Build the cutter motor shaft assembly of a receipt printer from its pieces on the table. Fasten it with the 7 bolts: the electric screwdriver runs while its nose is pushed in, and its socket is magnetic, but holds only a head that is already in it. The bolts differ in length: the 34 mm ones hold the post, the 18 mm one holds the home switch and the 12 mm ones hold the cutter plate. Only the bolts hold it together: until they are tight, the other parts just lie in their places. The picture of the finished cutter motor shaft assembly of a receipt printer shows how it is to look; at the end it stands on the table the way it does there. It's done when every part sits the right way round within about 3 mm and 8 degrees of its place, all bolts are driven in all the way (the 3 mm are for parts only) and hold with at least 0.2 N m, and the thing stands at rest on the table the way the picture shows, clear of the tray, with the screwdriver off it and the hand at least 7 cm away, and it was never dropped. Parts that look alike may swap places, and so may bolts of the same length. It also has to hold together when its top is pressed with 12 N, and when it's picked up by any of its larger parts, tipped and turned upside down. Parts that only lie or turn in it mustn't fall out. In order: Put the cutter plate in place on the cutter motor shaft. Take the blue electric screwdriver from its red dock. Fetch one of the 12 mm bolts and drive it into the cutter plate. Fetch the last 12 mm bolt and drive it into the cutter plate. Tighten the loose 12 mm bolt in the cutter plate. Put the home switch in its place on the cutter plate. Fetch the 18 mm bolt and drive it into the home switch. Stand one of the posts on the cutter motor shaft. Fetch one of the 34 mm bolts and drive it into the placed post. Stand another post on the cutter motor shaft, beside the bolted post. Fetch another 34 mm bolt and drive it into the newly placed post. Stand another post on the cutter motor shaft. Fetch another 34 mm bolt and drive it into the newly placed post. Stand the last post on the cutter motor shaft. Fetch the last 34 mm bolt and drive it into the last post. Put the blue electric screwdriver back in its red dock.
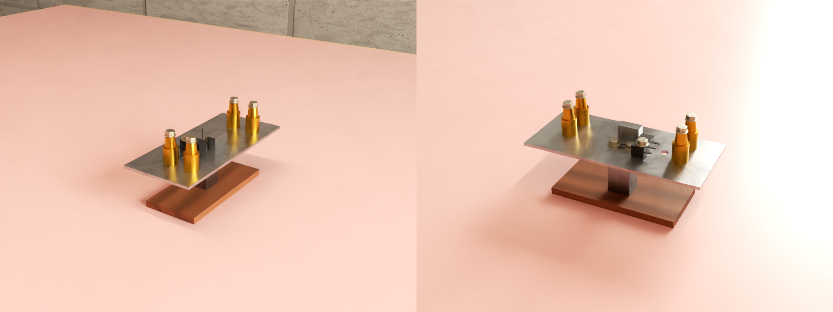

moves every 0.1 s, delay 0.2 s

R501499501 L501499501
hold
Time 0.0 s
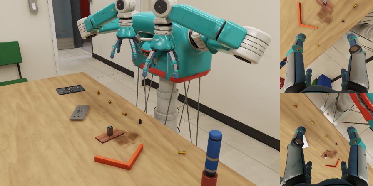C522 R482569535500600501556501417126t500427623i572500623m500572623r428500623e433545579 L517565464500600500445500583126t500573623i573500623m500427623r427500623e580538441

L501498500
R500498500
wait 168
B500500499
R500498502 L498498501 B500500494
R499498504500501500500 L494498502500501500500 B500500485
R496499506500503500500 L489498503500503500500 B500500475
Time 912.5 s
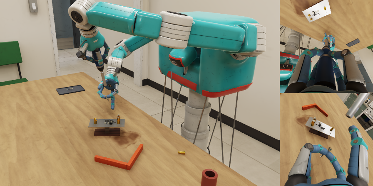C522 R460614512489550414405521524000t500494610i576500622m500506611r424500622e474584630 L458561483509586551411530465022t500515620i518500621m500480622r483500622e520526432

Lt501475481i462502467m503539469r537502470
Lt501475481i462502467m503539469r537502470
Lt501475481i462502467m503539469r537502470
Lt501475481i462502467m503539469r537502470
Lt501475481i462502467m503539469r537502470
Lt501475481i462502467m503539469r537502470
Lt501475481i462502467m503539469r537502470
Lt501475481i462502467m503539469r537502470
Lt501475481i462502467m503539469r537502470
Lt501475481i462502467m503539469r537502470
Lt501475481i462502467m503539469r537502470
Lt501475481i462502467m503539469r537502470
Lt501475481i462502467m503539469r537502470
Lt501475481i462502467m503539469r537502470
Lt501475481i462502467m503539469r537502470
Lt501475481i462502467m503539469r537502470
Lt501475481i462502467m503539469r537502470
Lt501475481i462502467m503539469r537502470
Lt501475481i462502467m503539469r537502470
Lt501475481i462502467m503539469r537502470
Lt501475481i462502467m503539469r537502470
Lt501475481i462502467m503539469r537502470
Lt501475481i462502467m503539469r537502470
Lt501475481i462502467m503539469r537502470
Lt501475481i462502467m503539469r537502470
Lt501475481i462502467m503539469r537502470
Lt501475481i462502467m503539469r537502470
Lt501475481i462502467m503539469r537502470
Lt501475481i462502467m503539469r537502470
Lt501475481i462502467m503539469r537502470
L501500501500501501500t501475481i462502467m503539469r537502470
L502504503500504503500t501475481i462502467m503539469r537502470
Rm500494496 L502511506500508505500t501475481i462502467m503539469r537502470
L503517509501512507500t501475481i462502467m503539469r537502470
L503519511501514507500t501475481i462502467m503539469r537502470e498510501
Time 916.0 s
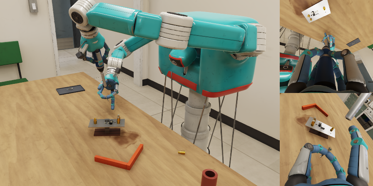C522 R460614512489550414405521524000t500494610i576500622m500506611r424500622e474584630 L458562484509586550410528467022t500515620i518500621m500480622r483500622e521526431

L502517510501513507500t501475481i462502467m503539469r537502470
L502513509501509505500t501475481i462502466m503539468r537502470
L502510505500504502500t501475481i462502467m503539469r537502470
L501503503500502501500t501475481i462502467m503539469r537502470
Lt501475481i462502467m503539469r537502470
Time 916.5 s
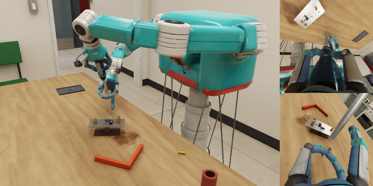C522 R460614512489550414405521524000t500494610i576500622m500506611r424500622e475583630 L459573489510586550402518488022t500515620i518500621m500480622r483500622e519532432

Lt501475481i462502467m503539469r537502470
Lt501475481i462502466m503539468r537502470
Lt501475481i462502466m503539468r537502470
Lt501475481i462502467m503539469r537502470
Lt501475481i462502467m503539469r537502470
Lt501475481i462502467m503539469r537502470
Lt501475481i462502467m503539469r537502470
Lt501475481i462502467m503539469r537502470
Lt501475481i462502467m503539469r537502470
Lt501475481i462502467m503539469r537502470
Lt501475481i462502467m503539469r537502470
Lt501475481i462502467m503539469r537502470
Lt501475481i462502467m503539469r537502470
Lt501475481i462502467m503539469r537502470
Lt501475481i462502466m503539468r537502470
Lt501475481i462502466m503539468r537502470
Lt501475481i462502467m503539469r537502470
Lt501475481i462502467m503539469r537502470
Lt501475481i462502467m503539469r537502470
Lt501475481i462502467m503539469r537502470
Lt501475481i462502467m503539469r537502470
Lt501475481i462502467m503539469r537502470
Lt501475481i462502467m503539469r537502470
Lt501475481i462502467m503539469r537502470
Lt501475481i462502467m503539469r537502470
Lt501475481i462502467m503539469r537502470
Lt501475481i462502467m503539469r537502470
Lt501475481i462502467m503539469r537502470
Rt500506495 Lt501475481i462502467m503539469r537502470
Lt501475481i462502467m503539469r537502470
Lt501475481i462502467m503539469r537502470
Lt501475481i462502466m503539468r537502470
Lt501475481i462502466m503539468r537502470
Lt501475481i462502467m503539469r537502470
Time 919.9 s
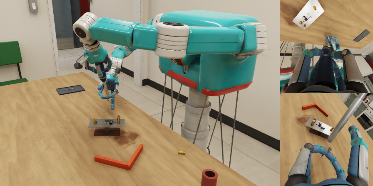C522 R460614512489550414405521524000t500495610i576500622m500506611r424500622e475583630 L459574489510586550402517490022t500515620i518500621m500480622r483500622e519533432

L500498501t501475481i462502467m503539469r537502470
L496498502t501475481i462502467m503539469r537502470
L494499503t501475481i462502467m503539469r537502470
L495500504t501475481i462502467m503539469r537502470
L497500504t501475481i462502467m503539469r537502470
L499499503t501475481i462502467m503539469r537502470
R501497501 L500499502t501475481i462502467m503539469r537502470
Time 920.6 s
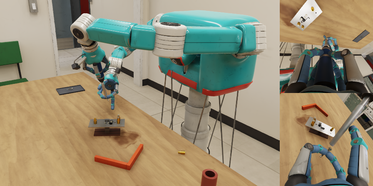C522 R460614512489550414405521524000t500495610i576500622m500506611r424500622e475583630 L456575491510586550402517490022t500515620i518500621m500480622r483500622e518533435

L501500501t501475481i462502467m503539469r537502470
L501500501t501475481i462502467m503539469r537502470
L501499501t501475481i462502467m503539469r537502470
L501499502t501475481i462502467m503539469r537502470
Lt501475481i462502467m503539469r537502470
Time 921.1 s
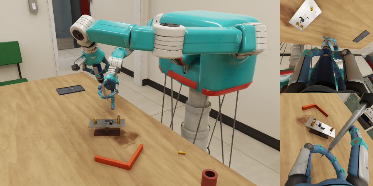C522 R460614512489550414405521524000t500495610i576500622m500506611r424500622e475583630 L456576491510586550402517490022t500515620i518500621m500480622r483500622e517534436

L501499501t501475481i462502467m503539469r537502470
Lt501475481i462502467m503539469r537502470
L500498501t501475481i462502467m503539469r537502470
Lt501475481i462502467m503539469r537502470
L500498501t501475481i462502467m503539469r537502470
